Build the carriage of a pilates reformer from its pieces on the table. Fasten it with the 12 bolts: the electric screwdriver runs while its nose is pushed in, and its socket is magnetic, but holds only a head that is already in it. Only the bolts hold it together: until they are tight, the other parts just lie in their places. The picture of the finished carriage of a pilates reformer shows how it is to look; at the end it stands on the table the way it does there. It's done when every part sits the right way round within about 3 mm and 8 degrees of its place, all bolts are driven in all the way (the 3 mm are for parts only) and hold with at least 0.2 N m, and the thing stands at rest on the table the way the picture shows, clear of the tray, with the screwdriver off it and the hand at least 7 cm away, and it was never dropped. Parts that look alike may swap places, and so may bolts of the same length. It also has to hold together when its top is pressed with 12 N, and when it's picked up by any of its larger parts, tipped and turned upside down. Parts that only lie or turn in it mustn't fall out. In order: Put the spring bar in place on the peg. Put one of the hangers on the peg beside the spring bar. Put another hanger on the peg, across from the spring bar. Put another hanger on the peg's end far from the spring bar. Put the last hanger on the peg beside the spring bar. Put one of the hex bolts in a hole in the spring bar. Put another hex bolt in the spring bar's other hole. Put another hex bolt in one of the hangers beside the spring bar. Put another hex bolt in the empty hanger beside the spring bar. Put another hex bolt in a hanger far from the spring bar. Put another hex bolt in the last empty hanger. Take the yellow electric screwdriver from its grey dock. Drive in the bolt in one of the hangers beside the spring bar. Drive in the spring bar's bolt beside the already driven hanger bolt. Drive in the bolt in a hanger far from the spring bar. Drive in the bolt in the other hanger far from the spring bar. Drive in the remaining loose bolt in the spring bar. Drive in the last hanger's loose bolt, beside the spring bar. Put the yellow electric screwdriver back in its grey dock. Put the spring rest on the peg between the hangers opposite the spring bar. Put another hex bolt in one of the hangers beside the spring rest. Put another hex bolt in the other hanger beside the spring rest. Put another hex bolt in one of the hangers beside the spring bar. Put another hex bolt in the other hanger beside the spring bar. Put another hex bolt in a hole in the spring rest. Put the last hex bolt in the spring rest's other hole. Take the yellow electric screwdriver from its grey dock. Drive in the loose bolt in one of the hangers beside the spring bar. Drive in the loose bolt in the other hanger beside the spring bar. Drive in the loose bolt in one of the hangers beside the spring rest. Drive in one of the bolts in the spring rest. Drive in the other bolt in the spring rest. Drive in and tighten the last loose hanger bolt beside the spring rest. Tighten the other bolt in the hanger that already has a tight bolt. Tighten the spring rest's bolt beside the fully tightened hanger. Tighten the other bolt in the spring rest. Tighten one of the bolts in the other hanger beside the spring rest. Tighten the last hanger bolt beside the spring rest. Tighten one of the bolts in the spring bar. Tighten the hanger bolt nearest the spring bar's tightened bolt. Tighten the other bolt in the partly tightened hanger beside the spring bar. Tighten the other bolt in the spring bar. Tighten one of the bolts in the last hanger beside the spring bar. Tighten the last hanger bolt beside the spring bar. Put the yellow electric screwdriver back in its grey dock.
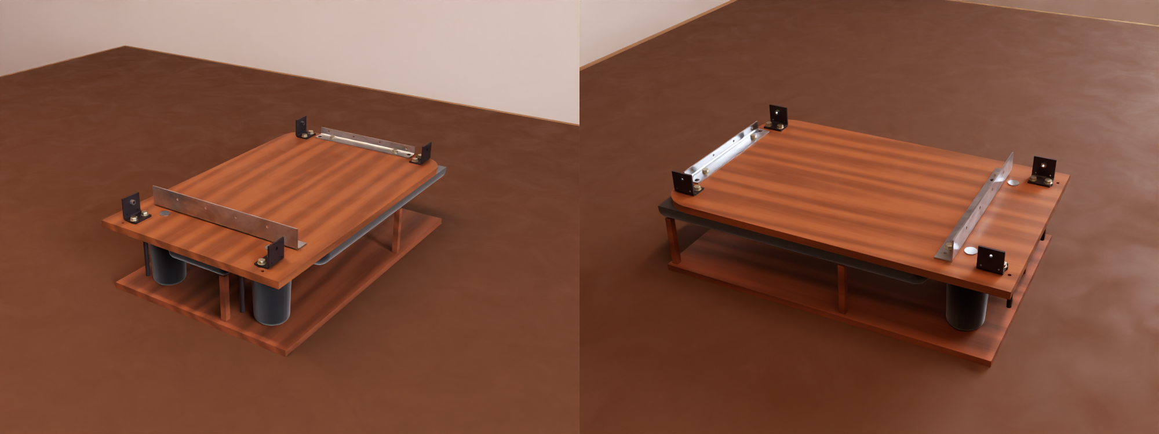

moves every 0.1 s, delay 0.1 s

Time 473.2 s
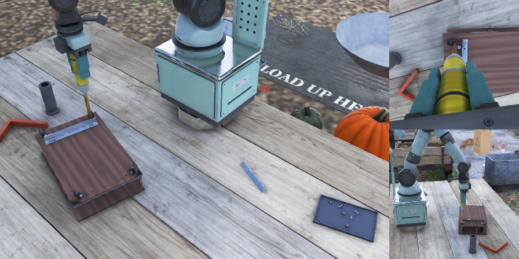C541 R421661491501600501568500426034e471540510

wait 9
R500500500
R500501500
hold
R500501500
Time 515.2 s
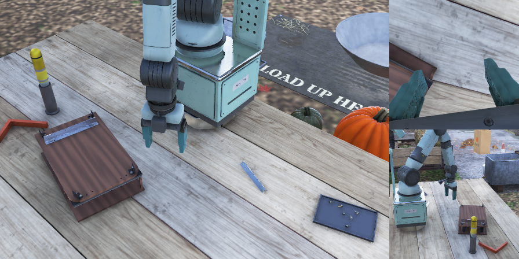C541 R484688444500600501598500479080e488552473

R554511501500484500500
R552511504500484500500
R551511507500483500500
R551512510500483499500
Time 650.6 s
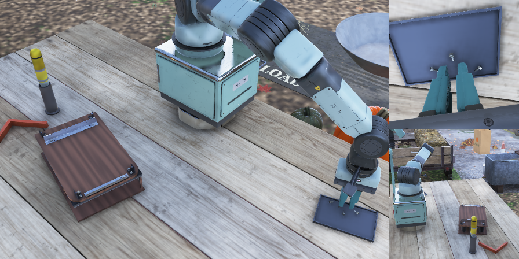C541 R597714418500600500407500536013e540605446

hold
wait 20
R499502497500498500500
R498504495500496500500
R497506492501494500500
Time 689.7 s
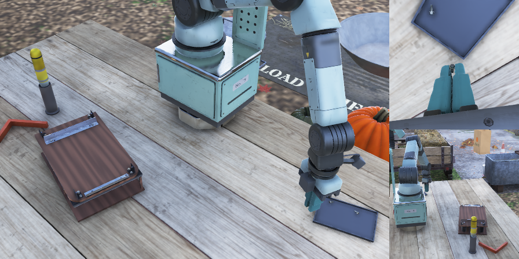C541 R570708411501600500538500408006e556587462

R447488492
R446488494501501501500
R446488496
R446488498
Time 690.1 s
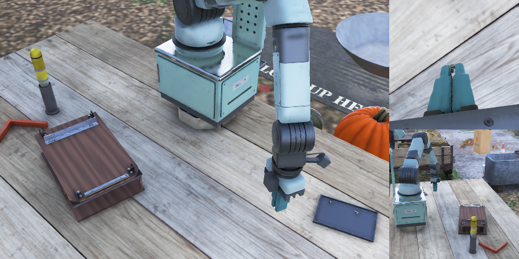C541 R548703407500600501538501407006e543580457

R447490501
R445490502
R448491505500501500500
R447491508
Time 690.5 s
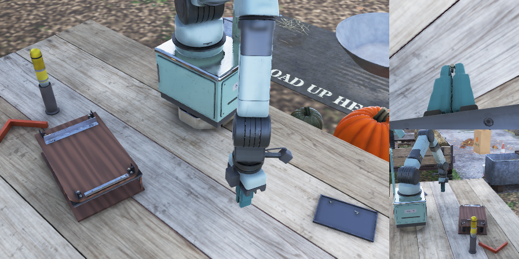C541 R526698408500600501537501407006e530574455

R446491510
R447492512
R447492514
R447492517
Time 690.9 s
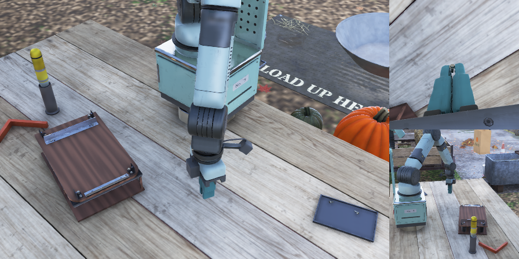C541 R505695412500600501537501407006e515568456

R449493520500501500500
R450494521
R452495523
R452495526
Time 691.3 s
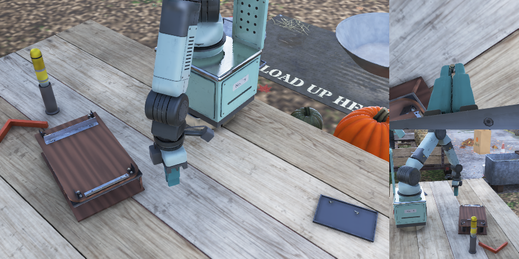C541 R484692420501600501536500407006e501564459

R454496529
R454497531
R457501534
R458505536500501500500
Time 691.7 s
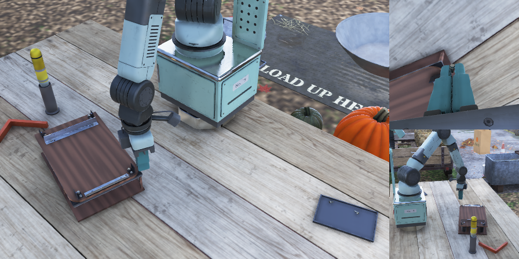C541 R465691432501600501536500407006e487560464

R462508538
R464511538
R471514534
R476517530
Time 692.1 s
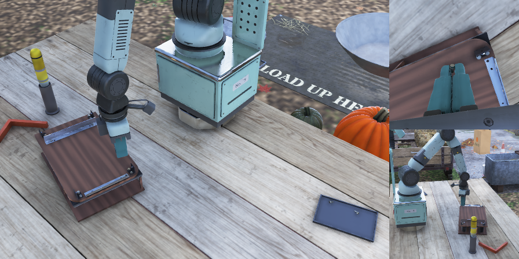C541 R449694447501600500535500406006e473560470

R486516518
R493513509
R498508502
R499505501500501500514
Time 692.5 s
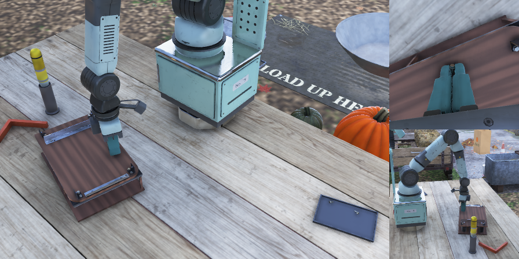C541 R444700454501600501535500406006e463564472

R499502500500501500508
hold
hold
hold
R500499501500502500500
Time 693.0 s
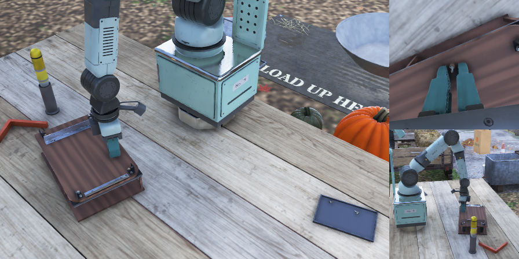C541 R444701454501600501534500406014e462565472

R499497501500506500500
R498496501500508500500
R498497500500508500500
R498498500500506500500
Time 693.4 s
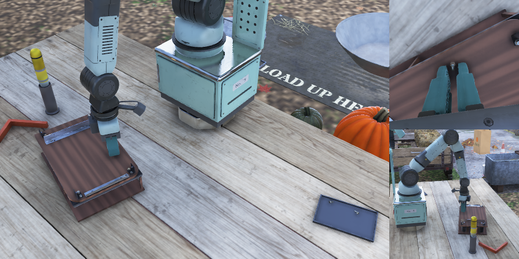C541 R444700454501600500527500404014e463564472

hold
hold
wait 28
R500500500500501502500
R501500500499501505500
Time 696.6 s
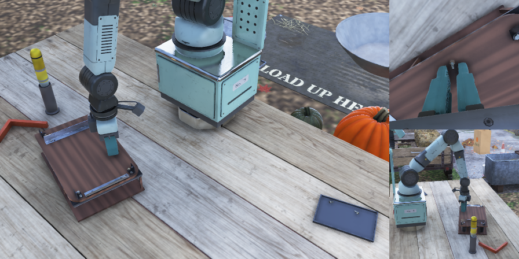C541 R443700454501600500523500403014e463564472

R501500500499501509500
R501499500498502516500
R502499500496503521500
R502498501495503525500
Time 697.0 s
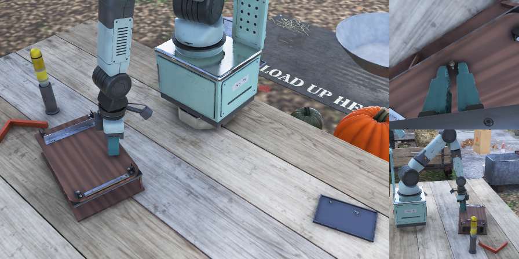C541 R444700454484599498520501402014e471563468

R502498501495503526500
R502497500495502527500
R501497501495502527500
R502497501495501528500
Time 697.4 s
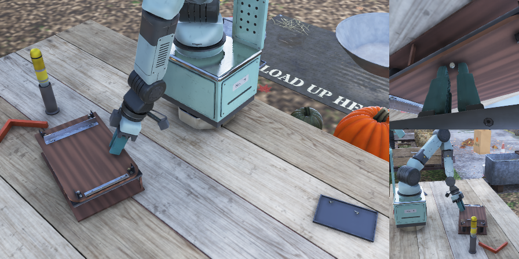C541 R444699454450587492516501401014e494568456

R502497501495501528500
R502498501496500527500
R502499501496500526500
R502499500496500524500
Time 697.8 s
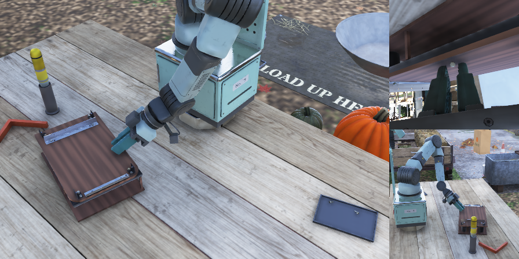C541 R445697455422561488516500401014e521586446

R502500500497500520500
R501500500498500517500
R501501500498500515500
R501501500498500512500
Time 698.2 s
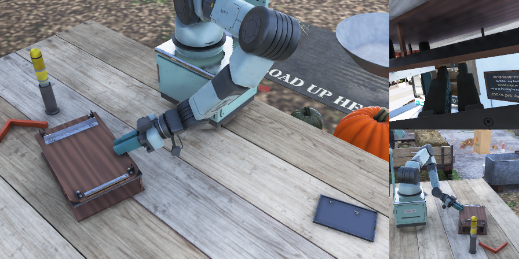C541 R445697455408537486516500401014e540606445

R501502500498500509500
R501501500499500506500
R500501501500500504500
hold
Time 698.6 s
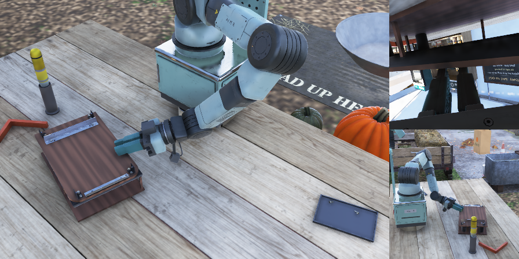C541 R445697455404525485516500401014e546616446

hold
hold
hold
hold
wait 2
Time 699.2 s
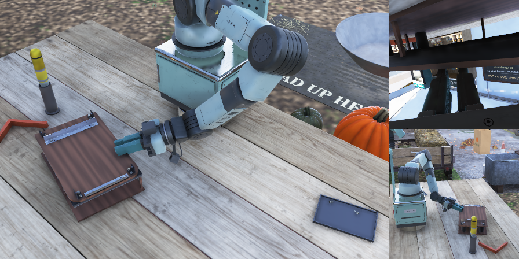C541 R445697455404524485516500401014e546617447

hold
hold
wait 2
R501501500500500500486
hold
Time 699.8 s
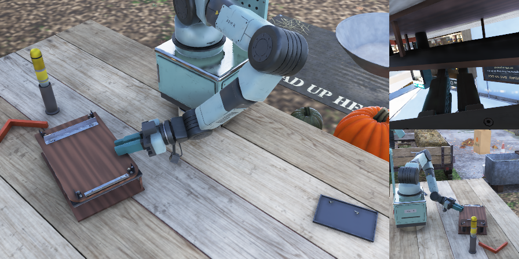C541 R445697455404524485516500401014e546617447

hold
hold
R500500500
R500499500501500498500
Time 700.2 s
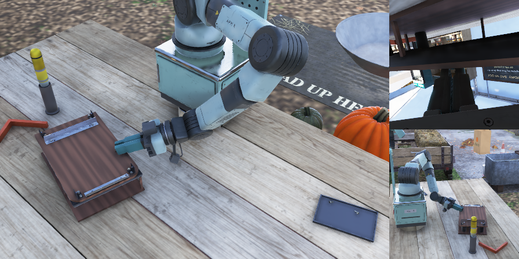C541 R446697455404524485516500401006e546618447

R499498500501500495500
R498496499502500488500
R498495499503500480500
R497495500504500473500
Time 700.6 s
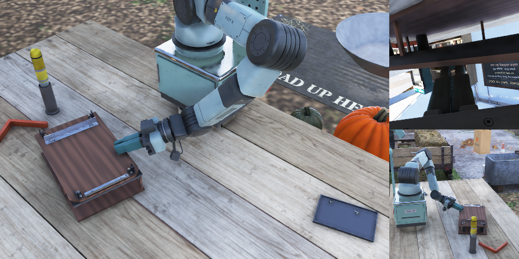C541 R445697455406532485516501401006e544612446

R497496500505501469500
R498497500505501466500
R498497500505500466500
R496496501503501468500
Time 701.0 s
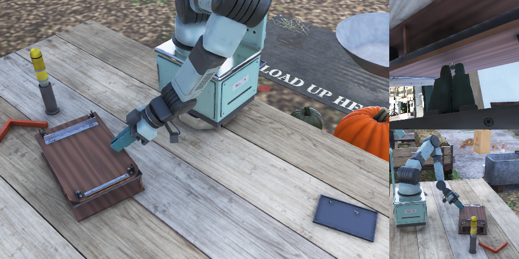C541 R445695455427567489515501401006e521582448

R493495502501505471500
R486493505497512476500
R479492509494520481500
R473492512491527486500
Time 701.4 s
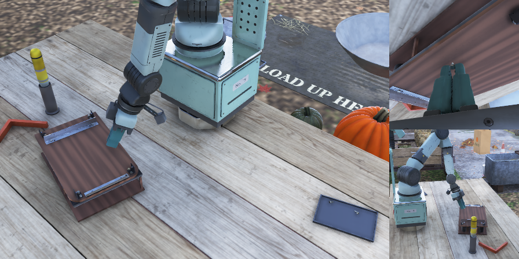C541 R442693456459591494507497400006e491562462

R471492513490531490500
R469492514491533492500
R469493515491533492500
R469494516492533492500
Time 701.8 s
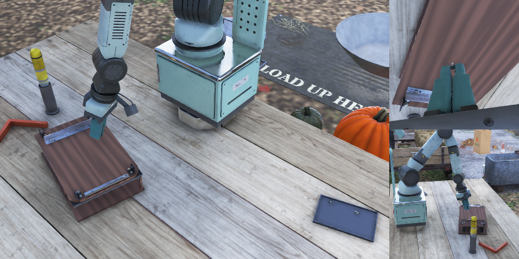C541 R430690461472596496465486407006e474557473

R469496516493533492500
R468499515494534492500
R469501514495534492500
R469501514496534492500
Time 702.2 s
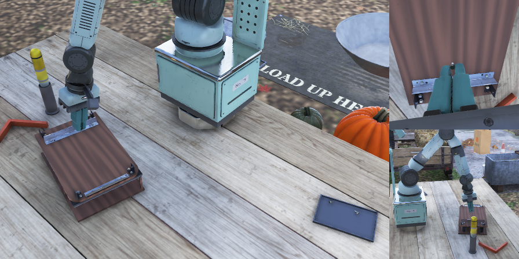C541 R418688468482598497425484436006e465558478

R469501514497534493500
R469502515498534493500
R469504515498534493500
R470504515499531494500
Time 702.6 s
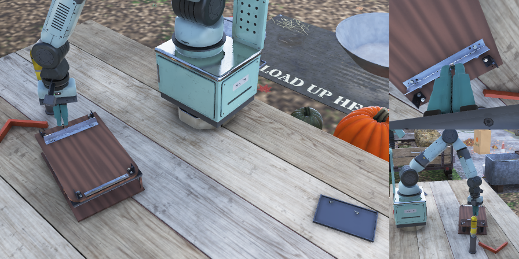C541 R405689473492600499402492480006e459565475

R471504515500527495500
R477503512500519496500
R483503509500511498500
R491502505500505499500
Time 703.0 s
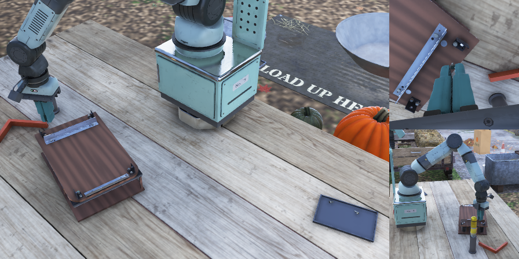C541 R394691479500600500402500518006e451573473

hold
R500500500
hold
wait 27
R500503499
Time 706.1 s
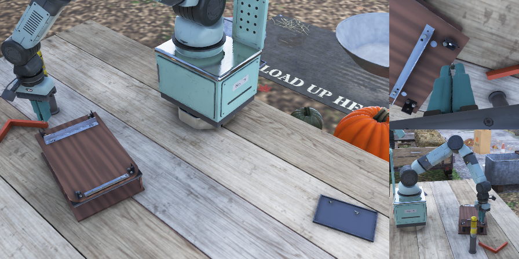C541 R391691480501600500402501522006e449575473

R499508497
R498513495
R497515494
R497514494
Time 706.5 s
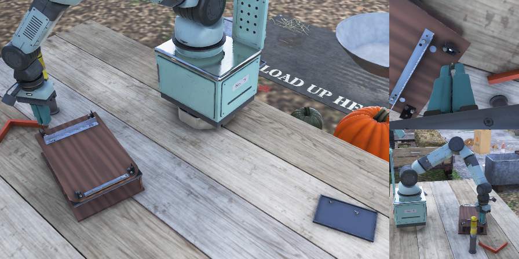C541 R391695479501600500402501522006e448577472

R498511496
R499506497
hold
R500501499
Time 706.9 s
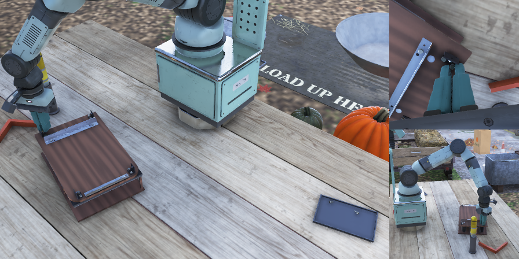C541 R390698477501600500402501522006e446581471

R500501500
R500502500
R500502501
hold
R500501500
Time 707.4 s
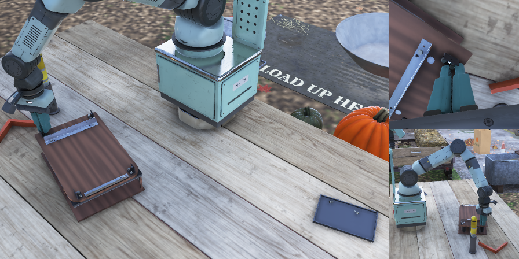C541 R390699477501600500402501522006e446581471

hold
hold
hold
hold
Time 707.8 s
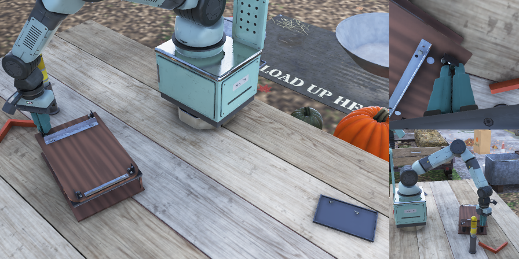C541 R390699477501600500402501522006e446581471

hold
Re497496506
hold
hold
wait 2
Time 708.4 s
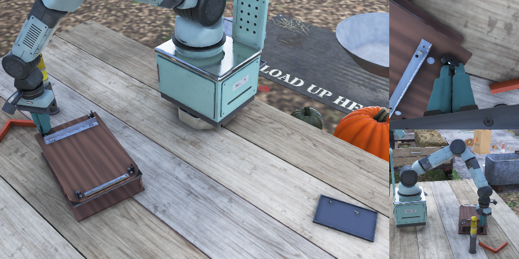C541 R390699477501600500402501522006e445580472

R501502501
hold
R500502501
R500501500
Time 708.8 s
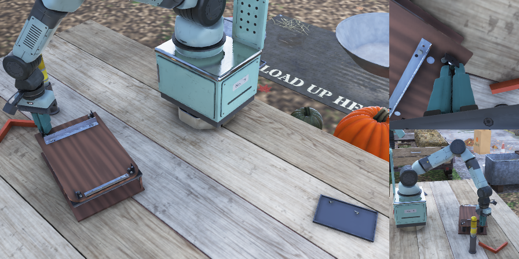C541 R390700477501600500402501522006e445581472

hold
R500501500
hold
R500501500
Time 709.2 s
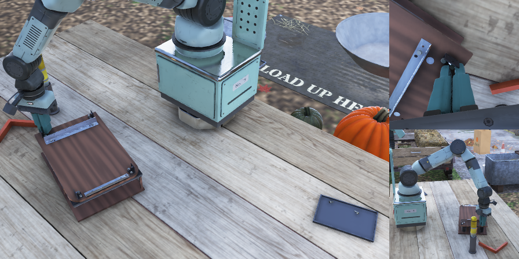C541 R390700477501600499402501522006e445581473

hold
hold
hold
hold
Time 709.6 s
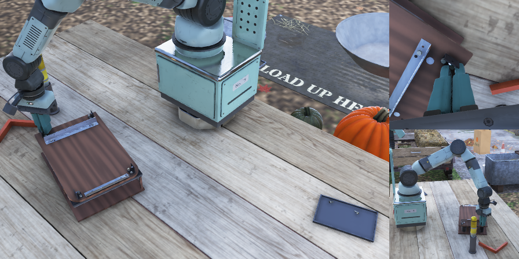C541 R390700477501600499402501522006e445581473

hold
hold
hold
hold
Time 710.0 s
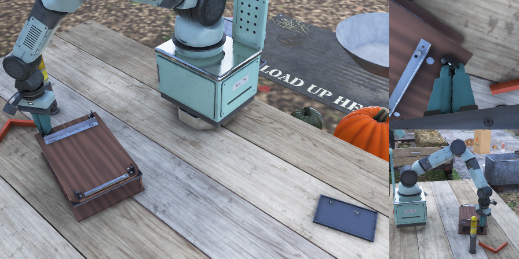C541 R390700477501600499402501522006e445581473

hold
hold
hold
hold
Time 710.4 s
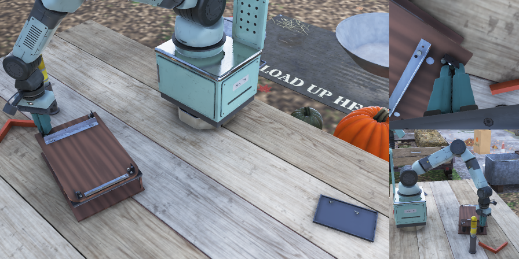C541 R390700477501600499402501522006e445581473

R500501500500500500514
R500501500500500500510
hold
hold
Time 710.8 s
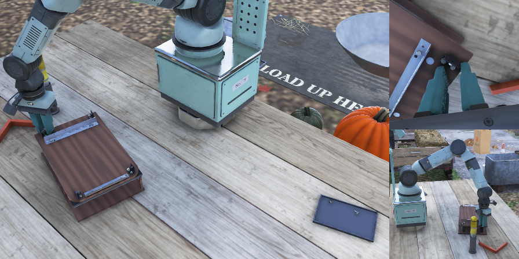C541 R390700478501600499402501522020e445581473

hold
hold
R500499500
R501498501
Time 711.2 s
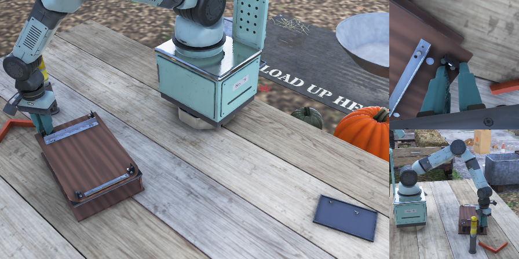C541 R390700477501600499402501522016e445581473

R501495503
R501491506
R501489507
R501490507
